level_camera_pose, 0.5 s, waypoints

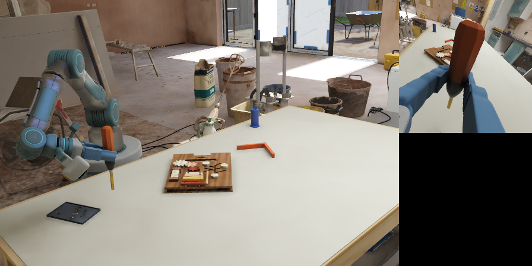R -309 520 1280, 84 37 40, 43 0 -90, 33. Base. Camera 713, -2 34 94, 100 5 0
R423630570584537540543500410033 B500500500

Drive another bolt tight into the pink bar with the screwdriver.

R397635556588538528530500405020
